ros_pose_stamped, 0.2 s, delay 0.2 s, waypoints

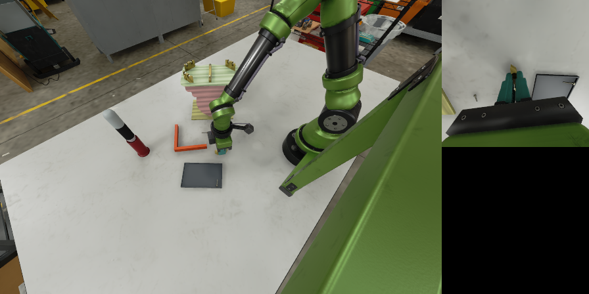R 229 247 788, 0 0 -100, -84 54 0, 9. Camera 28 452 1291, 36 -36 -86, -71 -71 0
pose: {position: {x: 0.2293, y: 0.2475, z: 0.7875}, orientation: {x: -0.481, y: 0.877, z: 0.002, w: 0.000}}
gripper: {position: 0.0093}

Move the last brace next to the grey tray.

pose: {position: {x: 0.2293, y: 0.2474, z: 0.7867}, orientation: {x: -0.483, y: 0.876, z: -0.001, w: 0.002}}
gripper: {position: 0.0193}
